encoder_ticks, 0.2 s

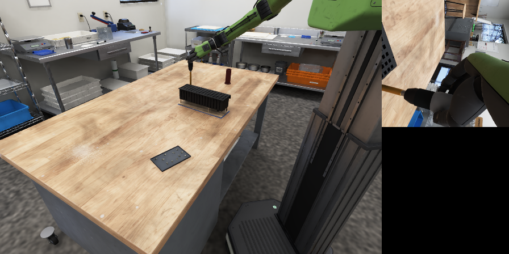R joints -24 65 48 40 -3, 361 -701 270, 61 -59 -53, 69 72 -1, 27, tips 15 23 125, 24 65 125, 5 64 125, -10 43 56. Torso joints 904. Base. Camera 558 554 606, -13 -83 -54, -99 16 0
1770,2790,2594,2502,2009,27,15,23,125,24,65,125,5,64,125,-10,43,56,904,0,0,2048

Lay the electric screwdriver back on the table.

1767,2792,2591,2512,2012,12,24,60,110,21,46,119,5,50,119,-10,43,56,904,0,0,2048
